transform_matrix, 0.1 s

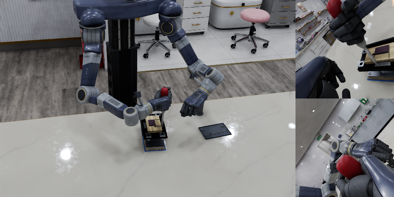R 400 58 261, -77 63 9, 64 77 8, 0, tips 35 61 104, 20 35 71, 5 36 68, -9 32 63, -22 31 60. L 506 117 156, 11 -27 -96, -36 89 -29, 6, tips 18 -32 107, 18 -62 108, 6 -43 74, -10 -40 66, -21 -39 60. Base. Camera 1620 -558 1149, -76 32 -57, 38 93 2
right matrix: 0.017 0.637 -0.771 0.400 -0.114 0.767 0.631 0.058 0.993 0.077 0.086 0.261; gripper: 0.000; thumb: 0.035 0.061 0.104; index: 0.020 0.035 0.071; middle: 0.005 0.036 0.068; ring: -0.009 0.032 0.063; little: -0.022 0.031 0.060
left matrix: -0.927 -0.360 0.106 0.506 -0.375 0.888 -0.268 0.117 0.002 -0.288 -0.958 0.156; gripper: 0.006; thumb: 0.018 -0.032 0.107; index: 0.018 -0.062 0.108; middle: 0.006 -0.043 0.074; ring: -0.010 -0.040 0.066; little: -0.021 -0.039 0.060
base: 0.000 0.000 0.000

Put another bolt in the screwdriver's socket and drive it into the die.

right matrix: 0.014 0.637 -0.771 0.402 -0.111 0.767 0.632 0.058 0.994 0.077 0.081 0.260; thumb: 0.035 0.063 0.103; index: 0.021 0.045 0.055; middle: 0.006 0.045 0.057; ring: -0.011 0.044 0.054; little: -0.023 0.041 0.047
left matrix: -0.927 -0.360 0.106 0.506 -0.375 0.888 -0.267 0.117 0.002 -0.288 -0.958 0.156; middle: 0.006 -0.044 0.074
